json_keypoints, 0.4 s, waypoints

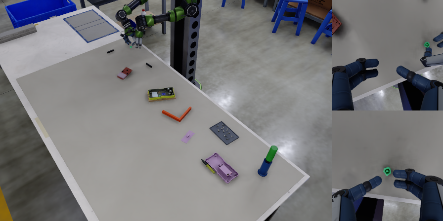R 345 -100 781, -1 4 -100, 25 -97 -4, 22, tips 0 -20 130, 12 19 131, -12 19 130. L 366 45 855, 17 -6 -98, -50 -86 -4, 34, tips 0 26 130, 12 -25 130, -12 -25 131. Base. Camera 1227 1579 1995, -41 -56 -73, -81 59 0
{"right": {"points": [345.3, -104.7, 901.0, 339.4, -79.4, 781.9, 349.8, -119.9, 780.2], "thumb": [0.0, -20.1, 129.6], "index": [11.5, 18.8, 130.6], "middle": [-11.5, 19.0, 130.3]}, "left": {"points": [346.2, 51.6, 973.3, 352.5, 21.4, 854.2, 379.8, 68.3, 856.1], "thumb": [0.0, 26.1, 129.6], "index": [11.5, -25.3, 130.4], "middle": [-11.5, -25.4, 130.5]}, "base": [0.0, 0.0, 0.000]}

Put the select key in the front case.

{"right": {"points": [348.4, -105.0, 882.2, 342.4, -79.6, 763.2, 352.5, -120.5, 761.4], "thumb": [0.0, -20.0, 129.7], "index": [11.5, 18.7, 130.7], "middle": [-11.5, 19.3, 130.4]}, "left": {"points": [346.4, 51.6, 973.2, 352.9, 21.5, 854.1, 380.0, 68.2, 856.0], "index": [11.5, -25.4, 130.3], "middle": [-11.5, -25.5, 130.4]}, "base": [0.0, 0.1, 0.000]}
